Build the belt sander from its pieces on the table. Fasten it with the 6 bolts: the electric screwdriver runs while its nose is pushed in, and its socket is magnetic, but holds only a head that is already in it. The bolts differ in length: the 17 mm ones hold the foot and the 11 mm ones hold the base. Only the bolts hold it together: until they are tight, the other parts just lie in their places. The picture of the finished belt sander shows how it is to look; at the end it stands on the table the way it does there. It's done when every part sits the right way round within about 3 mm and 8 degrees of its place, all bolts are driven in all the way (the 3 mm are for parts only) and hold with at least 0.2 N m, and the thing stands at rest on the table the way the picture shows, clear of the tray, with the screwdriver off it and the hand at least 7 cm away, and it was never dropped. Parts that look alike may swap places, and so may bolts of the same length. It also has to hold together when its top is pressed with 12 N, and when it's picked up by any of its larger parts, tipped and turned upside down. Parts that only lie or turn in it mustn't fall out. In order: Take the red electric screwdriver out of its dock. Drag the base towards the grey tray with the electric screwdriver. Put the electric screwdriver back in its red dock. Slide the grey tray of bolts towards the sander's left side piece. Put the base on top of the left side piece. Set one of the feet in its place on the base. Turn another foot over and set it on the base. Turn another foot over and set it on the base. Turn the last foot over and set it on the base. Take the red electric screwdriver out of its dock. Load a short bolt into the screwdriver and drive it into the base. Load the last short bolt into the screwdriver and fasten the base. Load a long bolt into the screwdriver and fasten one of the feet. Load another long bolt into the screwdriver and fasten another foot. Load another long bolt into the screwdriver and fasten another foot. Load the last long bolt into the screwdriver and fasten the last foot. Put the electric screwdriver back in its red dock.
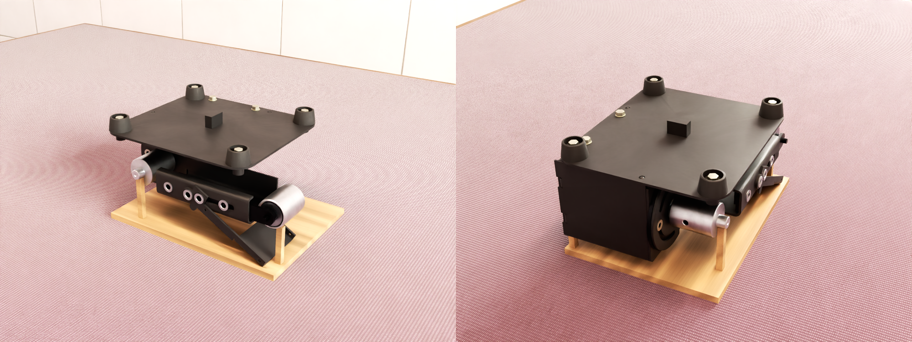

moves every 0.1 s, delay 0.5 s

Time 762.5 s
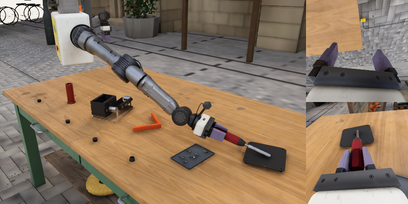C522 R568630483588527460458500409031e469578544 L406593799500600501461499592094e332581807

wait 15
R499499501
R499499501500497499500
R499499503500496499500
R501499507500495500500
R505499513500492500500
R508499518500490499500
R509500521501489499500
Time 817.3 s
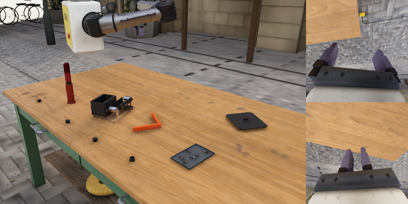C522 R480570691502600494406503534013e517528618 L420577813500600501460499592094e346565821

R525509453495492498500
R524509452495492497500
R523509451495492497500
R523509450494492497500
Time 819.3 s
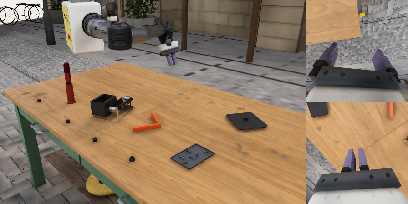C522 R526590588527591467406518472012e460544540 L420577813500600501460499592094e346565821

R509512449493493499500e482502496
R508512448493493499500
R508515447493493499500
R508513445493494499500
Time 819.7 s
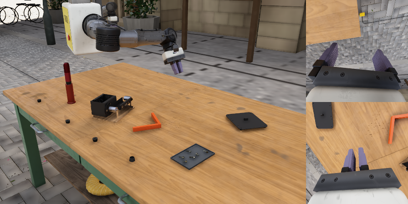C522 R531595566531587462410515460012e450544537 L420577813500600501460499592094e346566821

R507515445494494500500e495501499
R506515446494494500500 Le499498497
R505515448494495500500e500502500
R505516449495495500500
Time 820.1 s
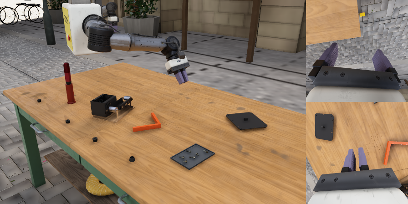C522 R535600545536583457415511449012e444544536 L420577813500600501460499592094e346565821

R505519449495495500500
R505519451495496499500
R505523456496496499500
R504521466497497500500
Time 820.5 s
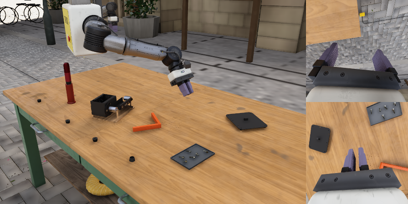C522 R538606522540579453419506441012e443543536 L420577813500600501460499592094e346565821

R503517478498498500500
R503510490
R502504497499500499500
hold
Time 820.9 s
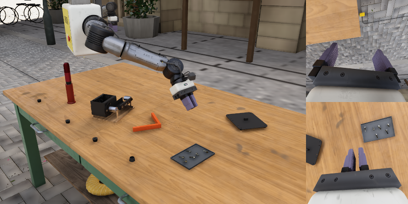C522 R539614501543576450423501436012e447545536 L420577813500600501460499592094e346565821

hold
hold
hold
hold
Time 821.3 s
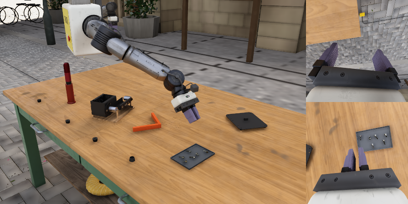C522 R540619493544575450425500434012e451546538 L420577813500600501460499592094e346565821

hold
hold
hold
hold
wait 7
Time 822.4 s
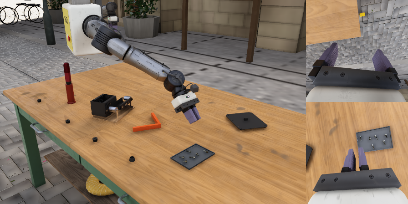C522 R540619493544574449425500434012e451546538 L420577813500600501460499592094e346565821

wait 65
R501503499
R503508498
R507514495
R509520492
R511524490
R511525489
R510524489
R508522491
R506518494
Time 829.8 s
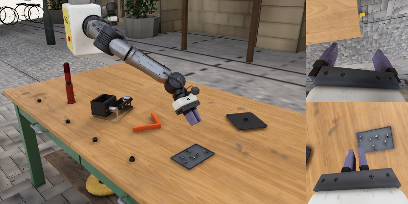C522 R542624492544574449425500434012e457548539 L420577813500600501460499592094e346565821

R503513497
R500509499
R499506500
hold
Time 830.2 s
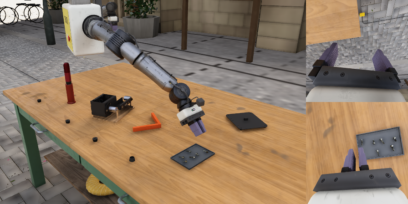C522 R547634487544574449425500434012e469554545 L420577813500600501460499592094e346565821

R500501500
R500501500
R500502500
hold
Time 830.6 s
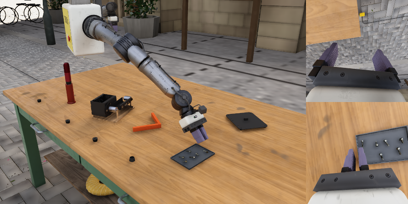C522 R548639486544574449425500434012e472557547 L420577813500600501460499592094e346565821

hold
hold
hold
hold
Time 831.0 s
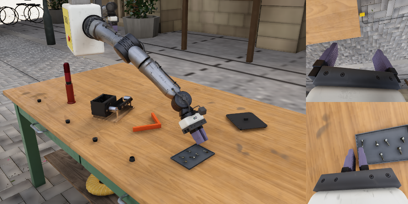C522 R548639486544574449425500434012e473557547 L420577813500600501460499592094e346565821

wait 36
R500501500
hold
R500502500
R500502500
R500503500
hold
R500502501
R500502500
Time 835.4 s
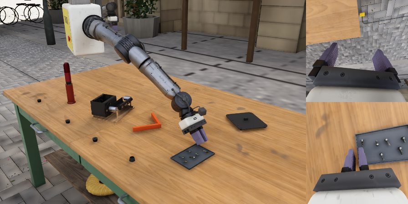C522 R548640486544574449425500434012e473558548 L420577813500600501460499592094e346565821

R500503500
hold
R499502500
hold
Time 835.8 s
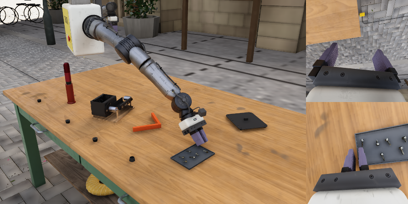C522 R548641486544574449425500434012e474558548 L420577813500600501460499592094e346565821

R500502500
hold
hold
hold
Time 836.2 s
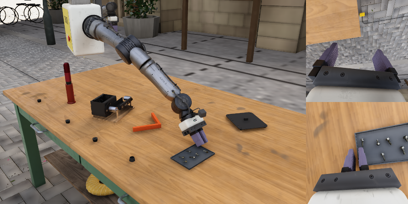C522 R548642486544574449425500434012e474559548 L420577813500600501460499592094e346565821

hold
hold
hold
hold
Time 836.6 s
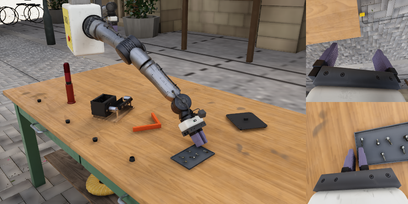C522 R547642486544574449424500434012e474559549 L420577813500600501460499592094e346565821

R500501500500500500488
hold
hold
hold
hold
R501501501
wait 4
